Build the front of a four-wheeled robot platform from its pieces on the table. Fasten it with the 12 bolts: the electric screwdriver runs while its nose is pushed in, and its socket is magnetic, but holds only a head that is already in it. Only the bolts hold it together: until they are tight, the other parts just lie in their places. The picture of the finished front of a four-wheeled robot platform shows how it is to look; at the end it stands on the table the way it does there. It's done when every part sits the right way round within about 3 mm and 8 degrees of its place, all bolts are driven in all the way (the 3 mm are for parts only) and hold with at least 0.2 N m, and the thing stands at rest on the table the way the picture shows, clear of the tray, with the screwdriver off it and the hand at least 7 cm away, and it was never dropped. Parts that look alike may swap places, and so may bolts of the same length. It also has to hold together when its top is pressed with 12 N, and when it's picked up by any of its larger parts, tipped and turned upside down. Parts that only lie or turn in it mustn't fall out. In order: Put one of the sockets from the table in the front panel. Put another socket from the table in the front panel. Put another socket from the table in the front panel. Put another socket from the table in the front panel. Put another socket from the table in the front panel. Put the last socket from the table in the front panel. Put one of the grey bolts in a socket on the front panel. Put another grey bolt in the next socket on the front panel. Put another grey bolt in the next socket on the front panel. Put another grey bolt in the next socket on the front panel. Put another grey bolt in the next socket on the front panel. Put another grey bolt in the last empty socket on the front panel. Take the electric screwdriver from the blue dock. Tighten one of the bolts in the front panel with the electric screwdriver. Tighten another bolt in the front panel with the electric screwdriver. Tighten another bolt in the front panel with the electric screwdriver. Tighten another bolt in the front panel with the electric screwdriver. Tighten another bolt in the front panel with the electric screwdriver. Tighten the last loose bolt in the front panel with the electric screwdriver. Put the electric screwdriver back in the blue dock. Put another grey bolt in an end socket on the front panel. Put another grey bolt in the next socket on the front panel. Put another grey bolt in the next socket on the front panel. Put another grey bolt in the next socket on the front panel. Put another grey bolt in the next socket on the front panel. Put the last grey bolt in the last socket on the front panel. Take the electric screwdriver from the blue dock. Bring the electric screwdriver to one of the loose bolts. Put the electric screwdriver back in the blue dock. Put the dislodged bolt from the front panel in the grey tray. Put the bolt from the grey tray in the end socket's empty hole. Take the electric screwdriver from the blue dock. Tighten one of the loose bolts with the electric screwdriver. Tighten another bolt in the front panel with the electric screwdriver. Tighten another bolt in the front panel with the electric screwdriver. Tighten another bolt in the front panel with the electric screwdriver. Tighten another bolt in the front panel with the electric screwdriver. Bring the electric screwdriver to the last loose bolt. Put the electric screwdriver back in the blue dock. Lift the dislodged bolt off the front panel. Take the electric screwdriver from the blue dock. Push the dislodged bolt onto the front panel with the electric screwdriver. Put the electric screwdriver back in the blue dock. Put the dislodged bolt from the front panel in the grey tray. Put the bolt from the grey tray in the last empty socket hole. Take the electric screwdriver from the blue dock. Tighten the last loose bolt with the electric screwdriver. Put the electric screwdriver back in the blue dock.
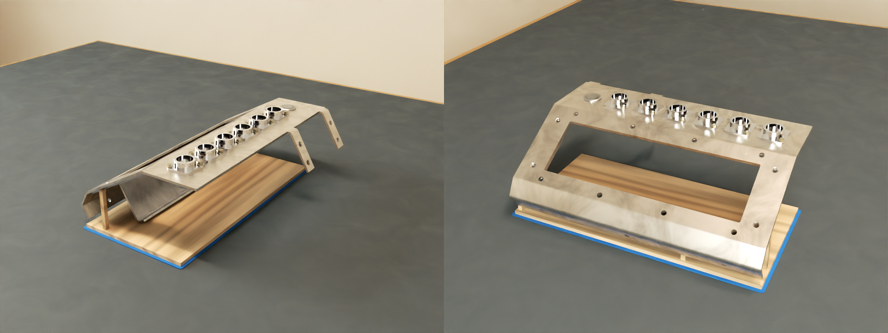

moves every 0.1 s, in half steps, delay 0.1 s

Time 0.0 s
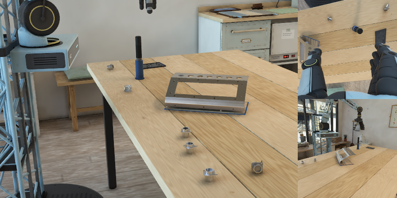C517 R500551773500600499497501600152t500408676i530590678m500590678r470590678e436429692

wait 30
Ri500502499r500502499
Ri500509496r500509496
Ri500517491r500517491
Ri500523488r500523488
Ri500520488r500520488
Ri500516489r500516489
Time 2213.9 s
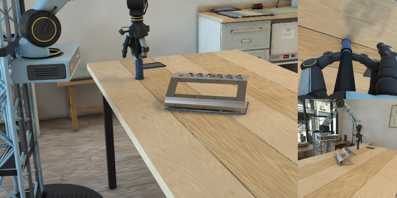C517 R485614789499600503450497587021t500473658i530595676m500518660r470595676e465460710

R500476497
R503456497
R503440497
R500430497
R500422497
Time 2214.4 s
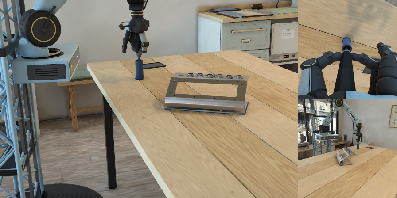C517 R485606789499600503450497587022t500474658i530595677m500518660r470595676e462456706

R503422497
R501430498
R501444498
R500462497
R501482498
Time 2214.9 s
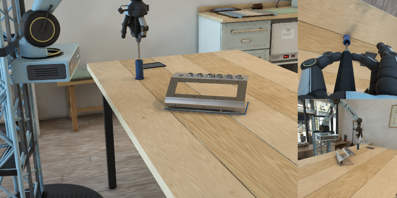C517 R485587788500600503450497587022t500474658i530595677m500518660r470595676e454449698

hold
hold
hold
R498498499
hold
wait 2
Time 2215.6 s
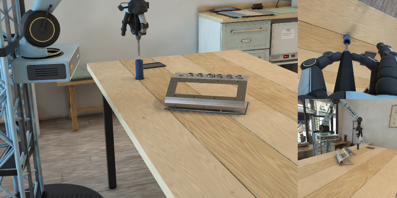C517 R486585788499600503450497587022t500474658i530595677m500518660r470595676e453448698

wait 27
Rm500481489
hold
hold
hold
hold
hold
hold
hold
hold
hold
hold
hold
hold
hold
hold
R501496498
R505490494
R510484488
R520478473
R532474459
R543470445
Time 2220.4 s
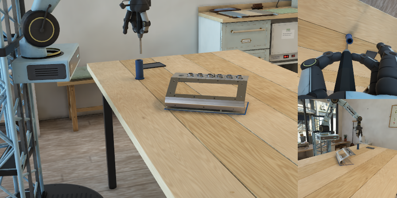C517 R489582784499600503450497587022t500474658i530595677m500519660r470595676e452447695

R549470439
R551470433
R551472430
R552474429497502500500
R553478430
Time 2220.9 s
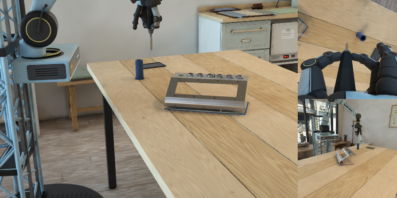C517 R502574767499600503450497587022t500474658i530595677m500518660r470595676e449443684

R556482430
R559486429
R558488431497502500500
R555492431
R552494431497502500500t500513493
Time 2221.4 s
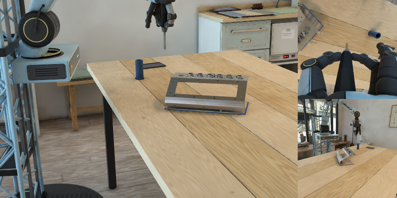C517 R518570748498600502451498587022t500474658i530595677m500518660r470595676e449442676

R552496431498502499500
R552498431498502499500m500481490
R552500429
R553502427497502500500
R552504429
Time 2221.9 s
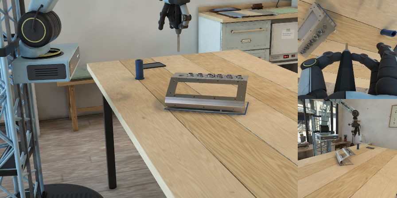C517 R532570729498600501452499588021t500474658i530595677m500519660r470595676e451444669

R551508430498502499500
R551510430
R552512431498502499500
R554514433
R554516433
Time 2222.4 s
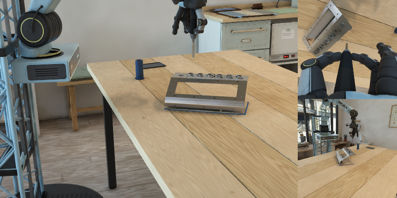C517 R546573711498600500454499589021t500474658i530595677m500519660r470595676e458447662

R552518434498502499500
R551522436
R549524439498500499500
R539524447
R529522462
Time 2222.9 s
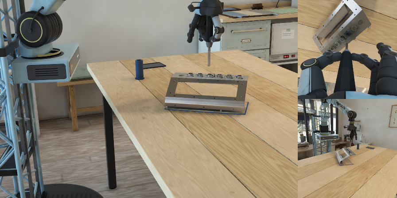C517 R560579693498600499454500589021t500474658i530595677m500519660r470595676e467454655

R518518479
R509514489
R504508495
hold
hold
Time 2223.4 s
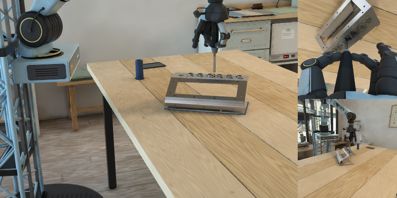C517 R564584689499600499454500589021t500474658i530595677m500519660r470595676e471457653

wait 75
R500500500
R500502500
R500504500
R500506500
R500506500
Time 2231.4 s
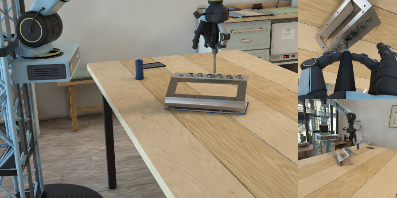C517 R564585689499600499454500589021t500474658i530595677m500519660r470595676e471457653

R501506498
R498504499
R498504499
R500502500
R500502500
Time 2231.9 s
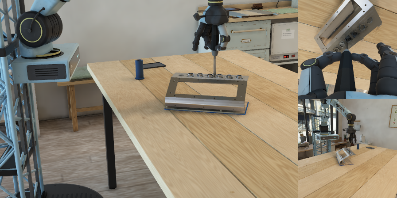C517 R564587689499600499454500589021t500474658i530595677m500519660r470595676e472458653

hold
R500500500
hold
hold
hold
hold
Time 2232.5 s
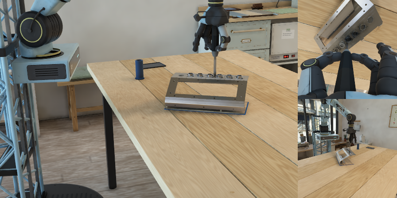C517 R564587689499600499454500589021t500474658i530595677m500519660r470595676e472458653

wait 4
R500498497
hold
R500498497
R500498497
R498496496
R498496496
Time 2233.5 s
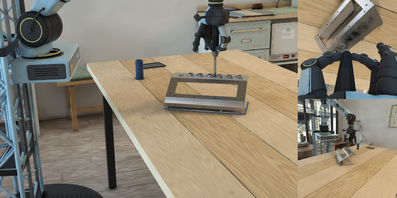C517 R564587688499600499454500589021t500474658i530595677m500519660r470595676e472458653

R498498496
R498498496
R498498496
R498498496
hold
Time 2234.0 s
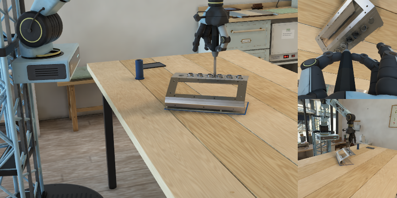C517 R564587687499600499454500589021t500474658i530595677m500519660r470595676e472458652

R498498496
R498498496
R498498496
R498498496
R498496496
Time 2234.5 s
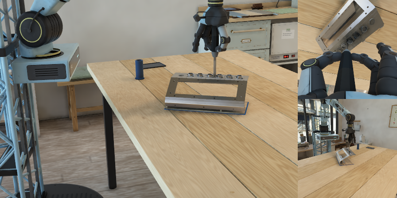C517 R564587686499600499454500589021t500474658i530595677m500519660r470595676e472458652

R498496496
R498498496
hold
R498498496
hold
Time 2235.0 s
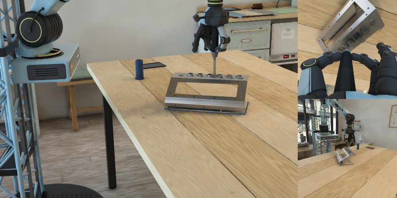C517 R563587685499600499454500589021t500474658i530595677m500519660r470595676e471457651

R498498496
hold
R500498497
hold
hold
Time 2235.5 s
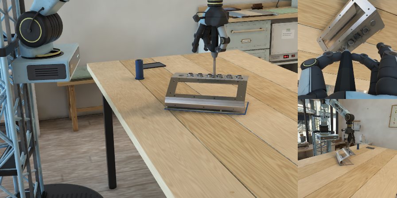C517 R563587684499600499454500589021t500474658i530595677m500519660r470595676e471457651

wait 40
Rm500481491
hold
hold
Rm500481490
hold
hold
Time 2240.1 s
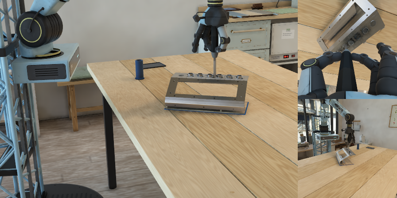C517 R563587684499600499454500589021t500474658i530595677m500519661r470595676e471457651

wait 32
R499496502m500481489
hold
R500494503
hold
R500496500
R498496499
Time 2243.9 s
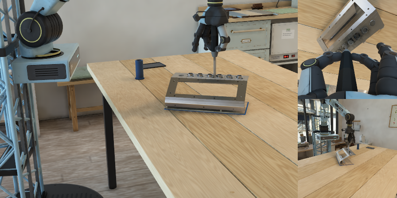C517 R563587685499600499454500589021t500474658i530595677m500519661r470595676e471457651

R498494499
hold
R500496500
R500496500
hold
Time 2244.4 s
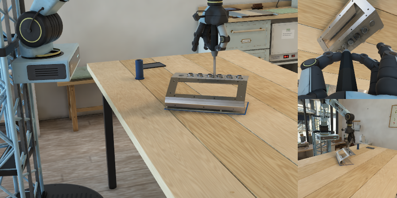C517 R563586685499600499454500589021t500474658i530595677m500519661r470595676e470457651

R500496500m500480489
hold
R500498497
R498498496
hold
R497498497
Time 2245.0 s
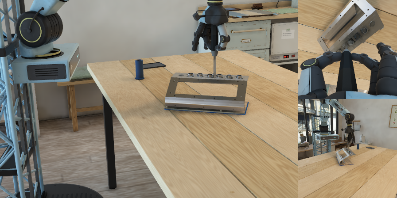C517 R563586684499600499454500589021t500474658i530595677m500519661r470595676e470457651

hold
hold
R500496497
R498496496
R498498496
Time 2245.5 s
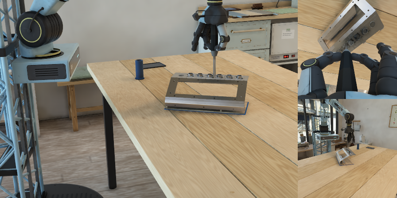C517 R563586683499600499454500589021t500474658i530595677m500519661r470595676e470456651

hold
R500498497t500513494
hold
R497496497
hold
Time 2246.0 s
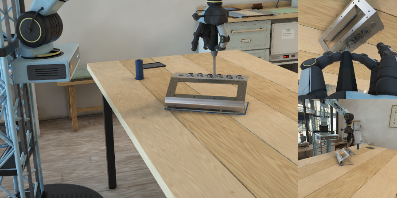C517 R562585683499600499454500589021t500474658i530595677m500519661r470595676e469456650

hold
hold
hold
hold
hold
hold
hold
hold
hold
hold
hold
hold
hold
Rm500480488
hold
hold
hold
hold
hold
hold
hold
hold
hold
hold
hold
hold
hold
hold
hold
hold
hold
hold
hold
hold
hold
hold
hold
hold
hold
hold
hold
hold
hold
hold
hold
hold
Rt500512494
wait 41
R501498498502500501500m500479487
R503498500504500501500
R503498500504500501500
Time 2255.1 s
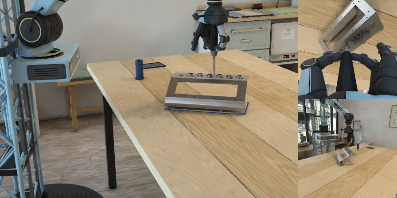C517 R562585683498600500454499589021t500474658i530595677m500519661r470595676e469456650

R502498501
R500498503
R500498503
R500498503
R497500503
